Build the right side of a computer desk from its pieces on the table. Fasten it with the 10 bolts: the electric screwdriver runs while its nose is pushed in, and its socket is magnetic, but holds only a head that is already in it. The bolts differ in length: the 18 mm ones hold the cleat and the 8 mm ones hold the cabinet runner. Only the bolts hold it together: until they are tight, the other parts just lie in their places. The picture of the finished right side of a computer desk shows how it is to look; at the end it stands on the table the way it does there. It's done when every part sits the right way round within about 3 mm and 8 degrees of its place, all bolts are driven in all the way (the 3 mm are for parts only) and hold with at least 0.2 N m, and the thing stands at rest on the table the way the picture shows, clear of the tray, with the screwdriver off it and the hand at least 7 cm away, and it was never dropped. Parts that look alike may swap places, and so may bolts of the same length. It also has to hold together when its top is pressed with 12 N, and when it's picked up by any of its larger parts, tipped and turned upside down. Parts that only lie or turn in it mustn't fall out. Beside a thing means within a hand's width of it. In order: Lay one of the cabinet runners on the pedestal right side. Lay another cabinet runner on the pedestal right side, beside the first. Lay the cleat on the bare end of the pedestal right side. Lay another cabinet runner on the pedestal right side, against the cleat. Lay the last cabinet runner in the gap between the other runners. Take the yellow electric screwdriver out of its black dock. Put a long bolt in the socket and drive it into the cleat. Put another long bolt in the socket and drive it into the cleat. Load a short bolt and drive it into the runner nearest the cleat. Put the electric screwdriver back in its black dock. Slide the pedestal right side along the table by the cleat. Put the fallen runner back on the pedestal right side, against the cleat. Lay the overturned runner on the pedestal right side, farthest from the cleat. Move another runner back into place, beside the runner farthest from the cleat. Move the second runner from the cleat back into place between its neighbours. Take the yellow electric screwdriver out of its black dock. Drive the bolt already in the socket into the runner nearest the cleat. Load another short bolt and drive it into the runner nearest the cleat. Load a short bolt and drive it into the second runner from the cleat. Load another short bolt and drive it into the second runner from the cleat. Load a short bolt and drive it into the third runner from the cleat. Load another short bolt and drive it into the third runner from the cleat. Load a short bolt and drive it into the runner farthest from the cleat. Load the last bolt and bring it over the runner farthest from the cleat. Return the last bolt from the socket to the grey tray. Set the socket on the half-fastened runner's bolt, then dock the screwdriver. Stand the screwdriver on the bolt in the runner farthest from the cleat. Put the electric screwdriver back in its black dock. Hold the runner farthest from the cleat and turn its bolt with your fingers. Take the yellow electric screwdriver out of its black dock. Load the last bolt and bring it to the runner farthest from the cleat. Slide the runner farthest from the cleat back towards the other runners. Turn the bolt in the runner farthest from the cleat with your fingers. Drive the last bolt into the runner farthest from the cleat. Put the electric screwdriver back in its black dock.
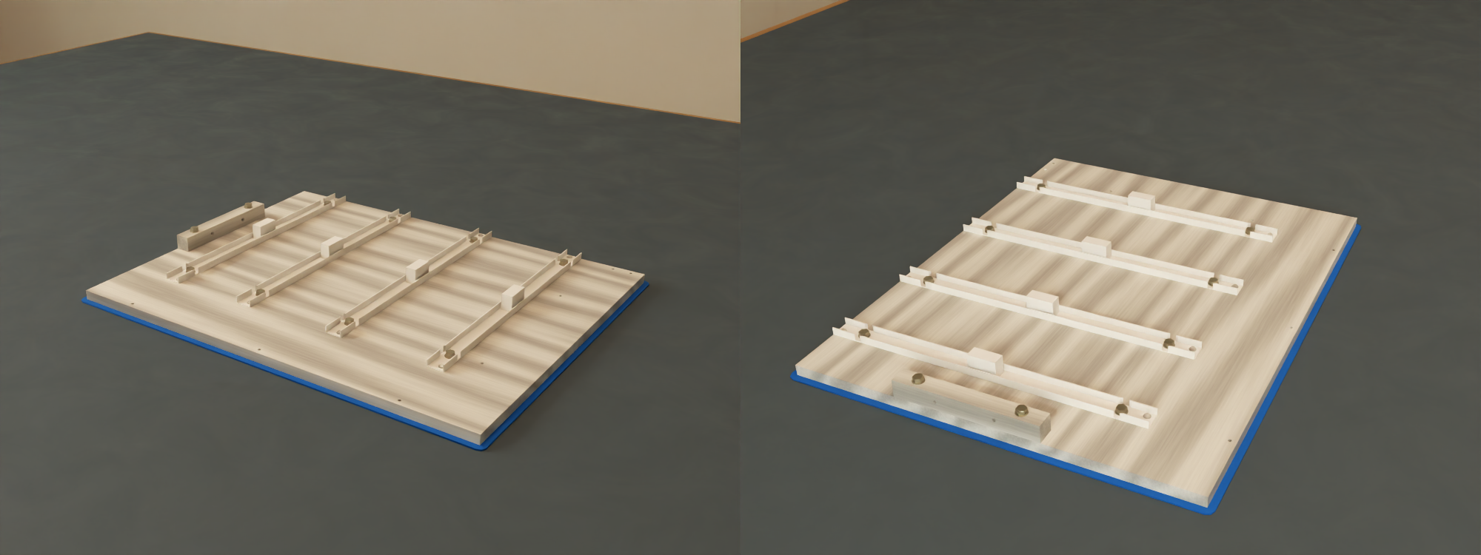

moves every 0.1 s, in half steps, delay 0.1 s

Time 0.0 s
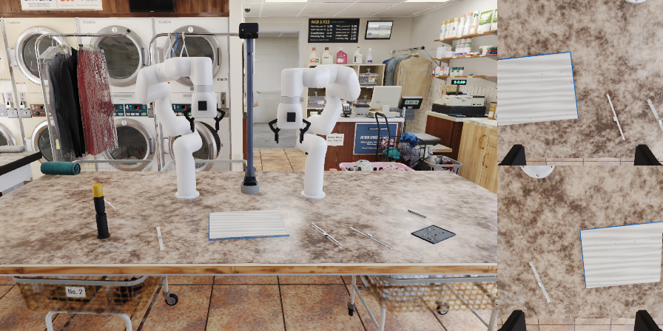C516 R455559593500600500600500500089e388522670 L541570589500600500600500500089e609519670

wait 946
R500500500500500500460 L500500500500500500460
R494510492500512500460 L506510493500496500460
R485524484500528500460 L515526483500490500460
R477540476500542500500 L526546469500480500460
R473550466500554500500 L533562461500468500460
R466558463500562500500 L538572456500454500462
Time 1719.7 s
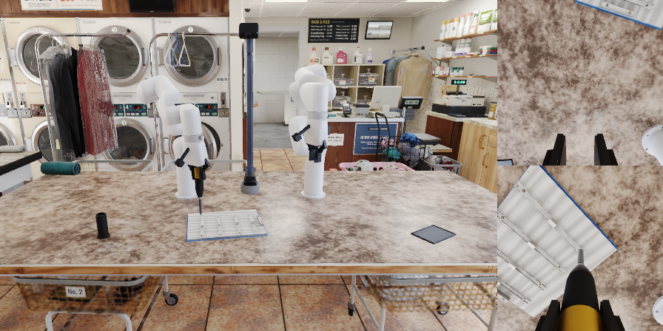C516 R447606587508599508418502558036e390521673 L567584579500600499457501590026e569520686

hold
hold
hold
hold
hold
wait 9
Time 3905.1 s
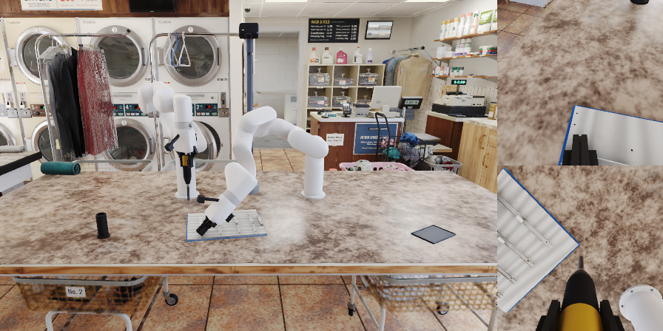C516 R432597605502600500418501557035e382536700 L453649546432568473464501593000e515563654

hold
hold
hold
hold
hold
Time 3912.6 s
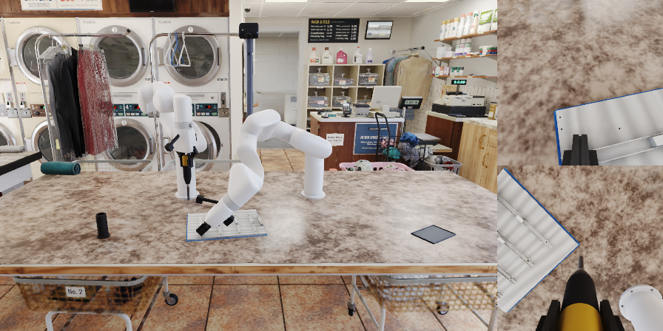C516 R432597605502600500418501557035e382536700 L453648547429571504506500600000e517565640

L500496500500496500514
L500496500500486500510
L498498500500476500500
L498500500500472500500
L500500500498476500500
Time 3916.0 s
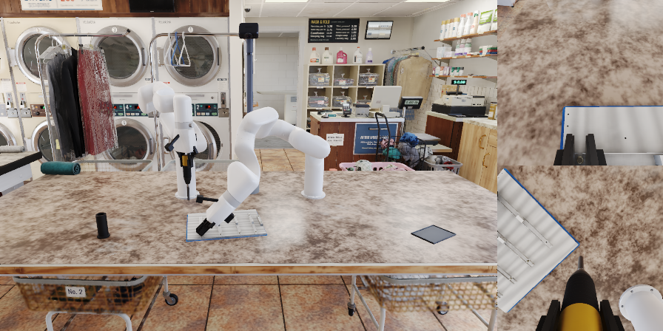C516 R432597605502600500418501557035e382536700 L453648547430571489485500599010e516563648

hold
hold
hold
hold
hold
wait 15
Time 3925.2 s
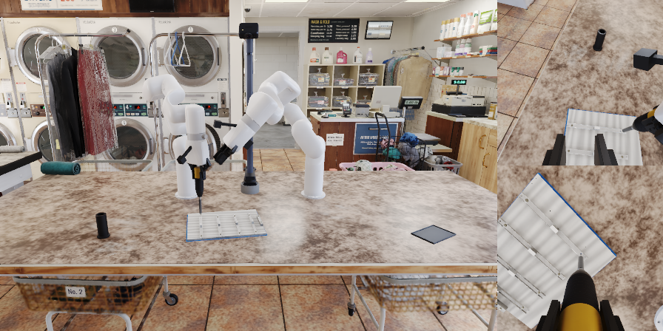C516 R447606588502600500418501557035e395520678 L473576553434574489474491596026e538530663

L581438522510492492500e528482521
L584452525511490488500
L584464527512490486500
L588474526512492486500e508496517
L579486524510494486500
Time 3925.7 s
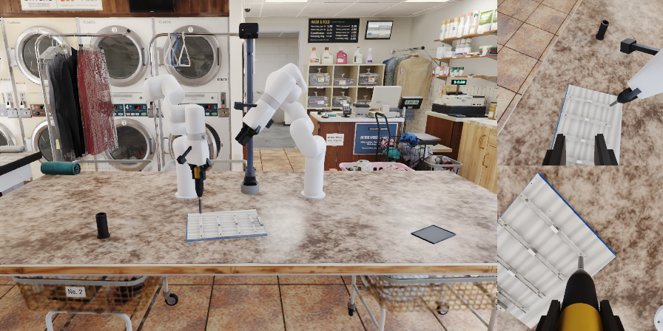C516 R447606588502600500418501557035e395520678 L495560559441580489464485592026e546526670

L561494521507496487500
L553502518507496489500
L560506517507494487500
L569510521508494484500e492506508
L584516525507494479500
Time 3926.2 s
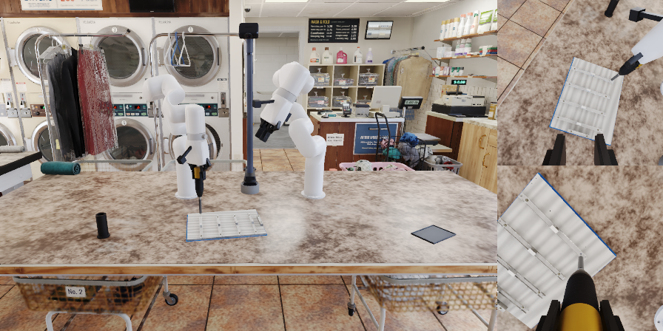C516 R447606588502600500418501557035e395520678 L514559564450586492457483589026e546526673

L596524526508494477500e487510509
L596530526508494475500
L594536528506494475500e482514508
L595542526507494473500
L591548525507496471500
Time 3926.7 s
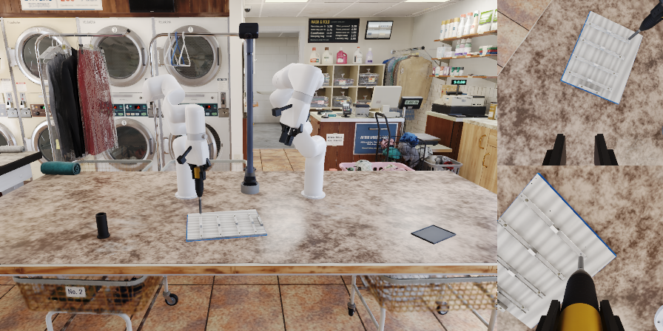C516 R447606588502600500418501557035e395520678 L538566571469595495448488585026e543529677

L587552524505496470500e474520506
L579554524505496472500
L565552521504498476500
L552546515503500480500e478520505
L535532509501500486500
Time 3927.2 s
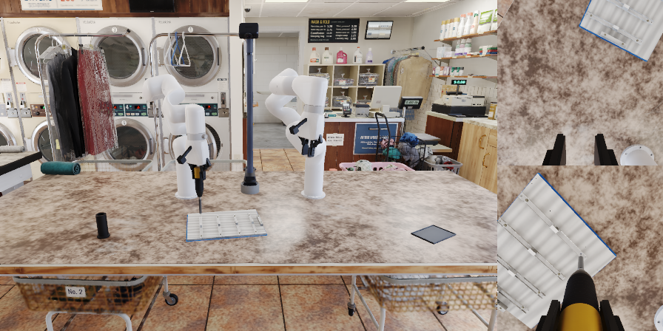C516 R447606588502600500418501557035e395520678 L561579578493600499443497582026e537533679

L523520506502498490500
L510508502
hold
L500500500
hold
hold
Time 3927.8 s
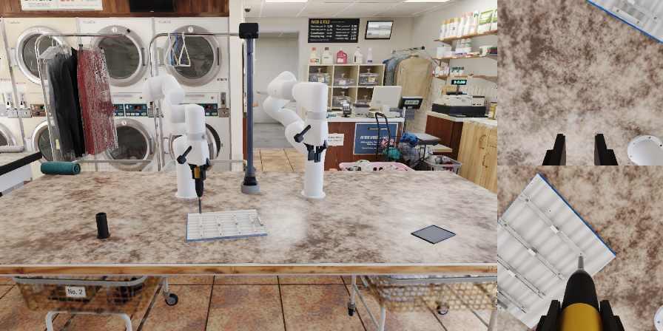C516 R447606588502600500418501557035e395520678 L566584579500600501442500582026e535535679

hold
hold
hold
hold
hold
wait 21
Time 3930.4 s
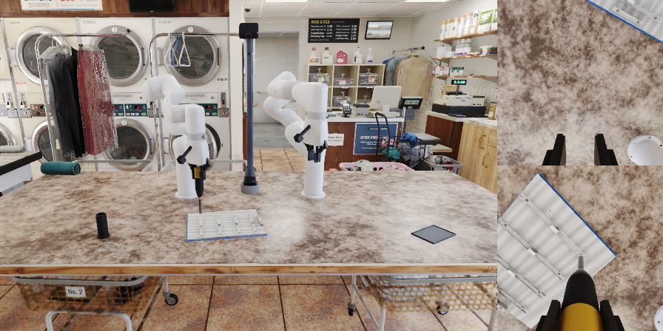C516 R447606588502600500418501557035e395520678 L566584579500600501443500582026e535535679

hold
hold
hold
hold
hold
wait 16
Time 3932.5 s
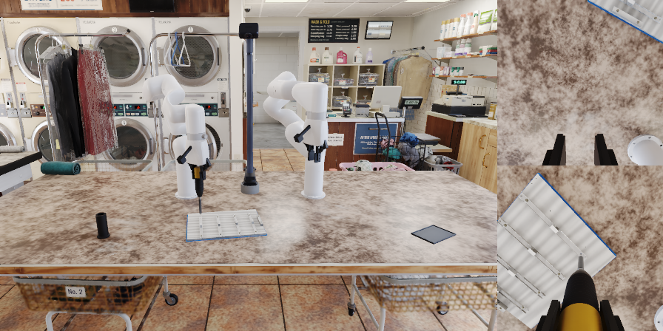C516 R447606588502600500418501557035e395520678 L566584579500600501443500582026e535535679

hold
hold
hold
hold
hold
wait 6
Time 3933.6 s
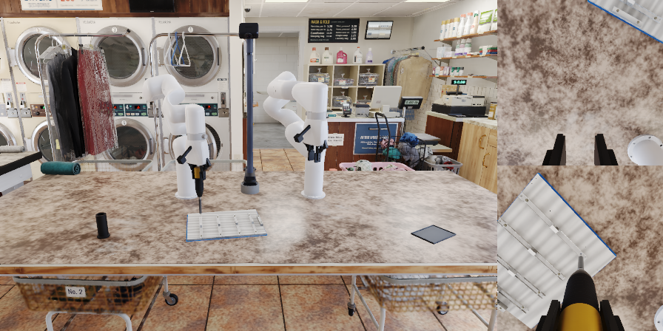C516 R447606588502600500418501557035e395520678 L566584579500600501443500582026e535535679

hold
hold
hold
hold
hold
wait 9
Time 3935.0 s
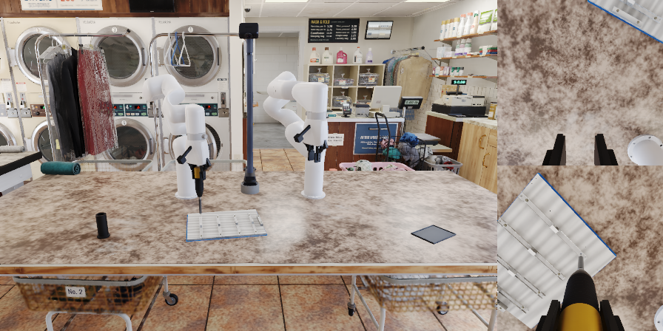C516 R447606588502600500418501557035e395520678 L566584579500600501443500582026e535535679

hold
hold
hold
hold
hold
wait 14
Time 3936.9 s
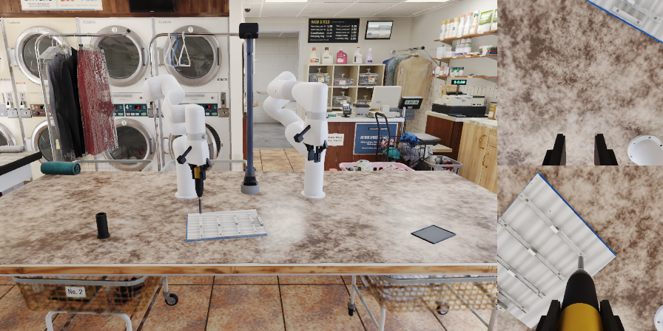C516 R447606588502600500418501557035e395520678 L566584579500600501443500582026e535535679

hold
hold
hold
hold
hold
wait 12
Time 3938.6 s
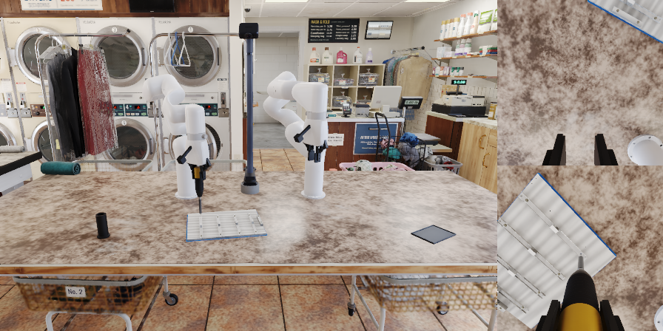C516 R447606588502600500418501557035e395520678 L566584579500600501443500582026e535535679

hold
hold
hold
hold
hold
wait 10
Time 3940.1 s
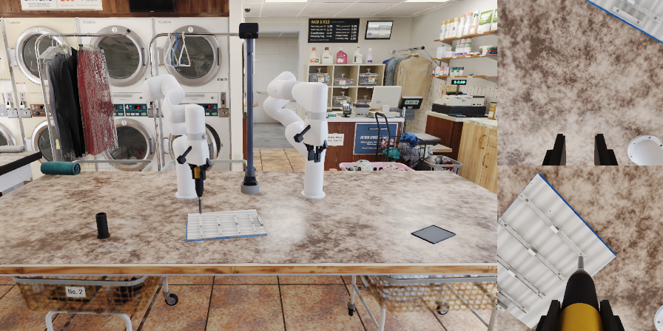C516 R447606588502600500418501557035e395520678 L566584579500600501443500582026e535535679

hold
hold
hold
hold
hold
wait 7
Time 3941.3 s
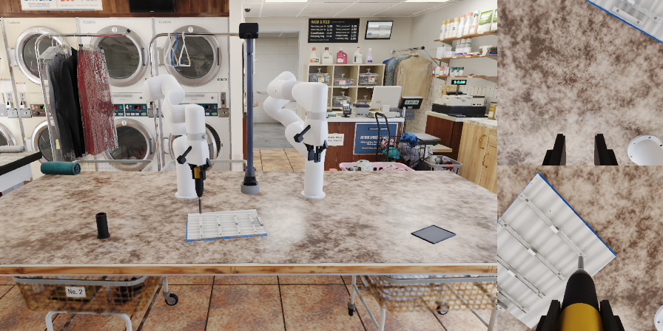C516 R447606588502600500418501557035e395520678 L566584579500600501443500582026e535535679

hold
hold
hold
hold
hold
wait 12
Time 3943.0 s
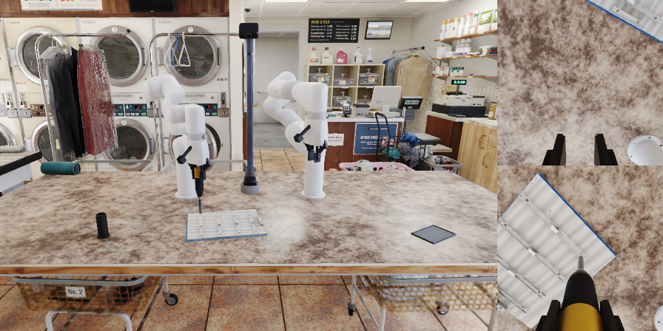C516 R447606588502600500418501557035e395520678 L566584579500600501443500582026e535535679

hold
hold
hold
hold
hold
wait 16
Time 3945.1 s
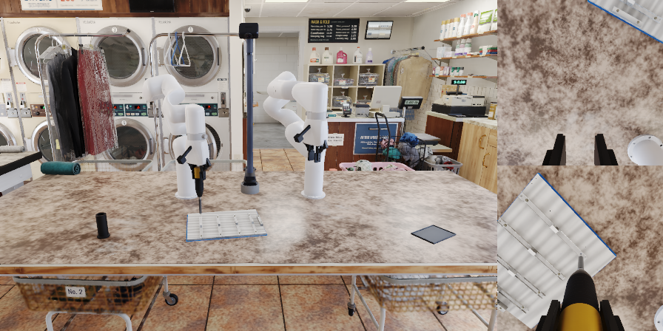C516 R447606588502600500418501557035e395520678 L566584579500600501443500582026e535535679

hold
hold
hold
hold
hold
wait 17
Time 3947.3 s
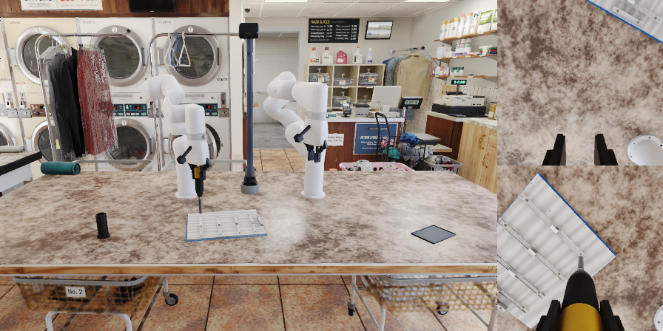C516 R447606588502600500418501557035e395520678 L566584579500600501443500582026e535535679

hold
hold
hold
hold
hold
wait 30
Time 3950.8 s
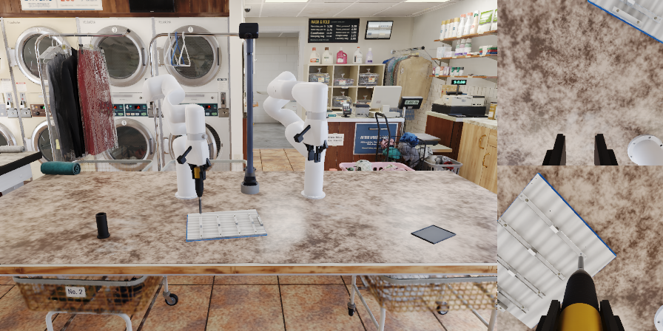C516 R447606588502600500418501557035e395520678 L566584579500600501443500582026e535535679

hold
hold
hold
hold
hold
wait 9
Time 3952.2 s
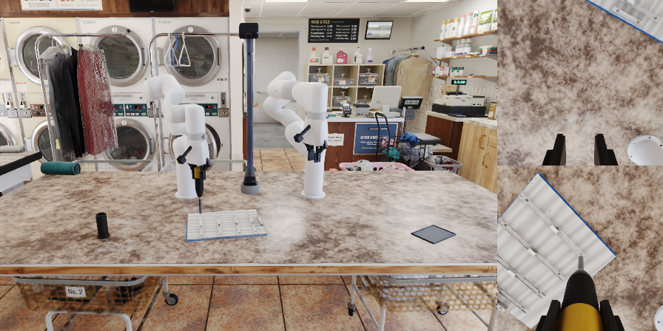C516 R447606588502600500418501557035e395520678 L566584579500600501443500582026e535535679

hold
hold
hold
hold
hold
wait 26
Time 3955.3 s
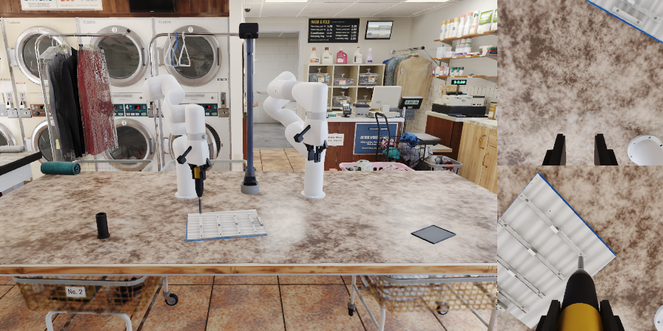C516 R447606588502600500418501557035e395520678 L566584579500600501443500582026e535535679

hold
hold
hold
hold
hold
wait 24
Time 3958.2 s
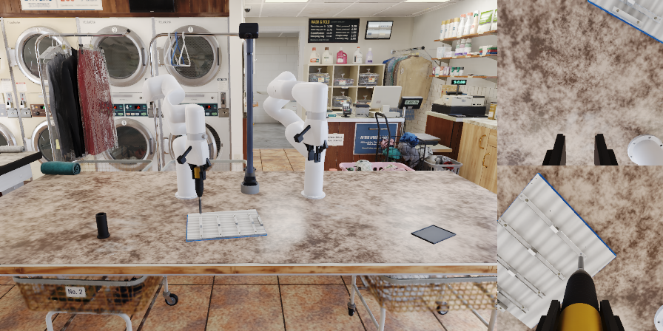C516 R447606588502600500418501557035e395520678 L566584579500600501443500582026e535535679

hold
hold
hold
hold
hold
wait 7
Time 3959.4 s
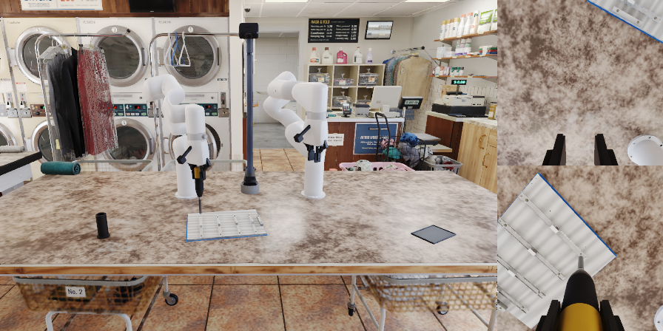C516 R447606588502600500418501557035e395520678 L566584579500600501443500582026e535535679

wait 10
R499502498
R499506496
R499510498
R498508500
R498508500
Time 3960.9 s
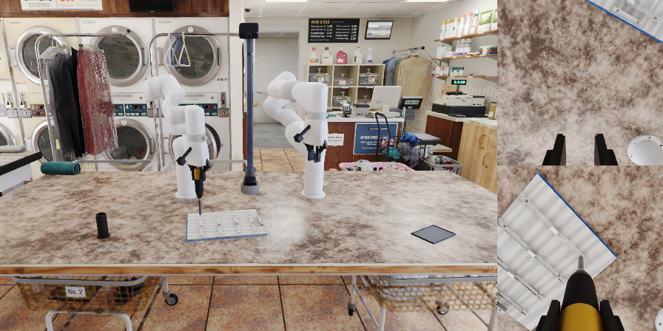C516 R447608587502600500418501557035e396520678 L566584579500600501443500582026e535535679

R500506498
R500506500
R500504500
R500504500
R500502500
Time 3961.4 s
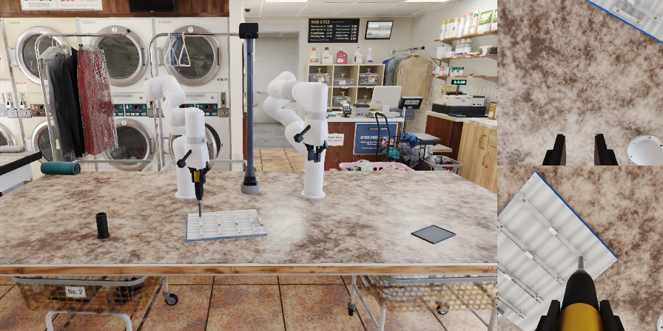C516 R447610587501600500418501557035e396520677 L566584579500600501443500582026e535535679

hold
hold
hold
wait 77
R500500500
R500502500
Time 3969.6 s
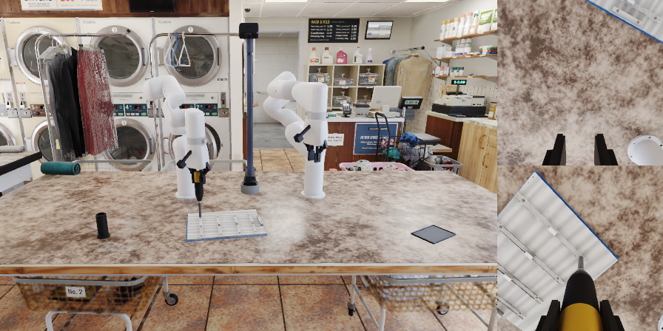C516 R447610587502600500418501557035e396519677 L566584579500600501443500582026e535535679

R500502500
hold
hold
R500500500
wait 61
R500502500
R500504500
hold
R500506500
R500508500
